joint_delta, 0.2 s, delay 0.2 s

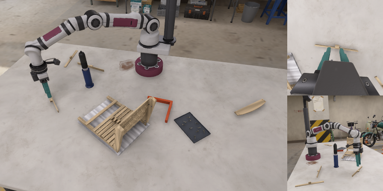R joints 49 68 41 -21 77 -30, 389 -436 67, 6 -5 -100, -66 -75 0, 30. Camera 993 191 765, -69 -16 -70, -22 98 -1

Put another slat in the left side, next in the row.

R506522469496503524500
